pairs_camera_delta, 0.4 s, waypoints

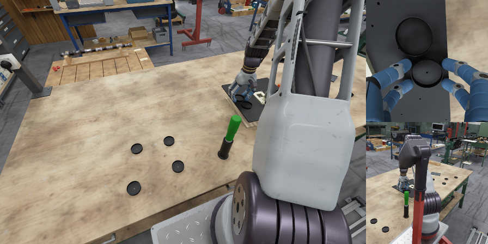R 295 -132 811, 0 67 74, -99 12 -11, 46, tips 19 -31 146, 18 31 146, -18 32 146, -18 -31 146. Base. Head -21 48. Camera 614, 0 -67 -74

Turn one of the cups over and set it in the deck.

position x=-5 y=-9 z=-13 rotation rx=+0.0 ry=+2.0 rz=+2.2 grip=+2 thumb thumb_x=+0 thumb_y=-1 thumb_z=+0 index index_x=+0 index_y=+0 index_z=-1 middle middle_x=+0 middle_y=-1 middle_z=+0 ring ring_x=+0 ring_y=-1 ring_z=+0 | base forward=+0 left=+0 turn_left=+0.0 | head pan=-0.1 tilt=+0.1
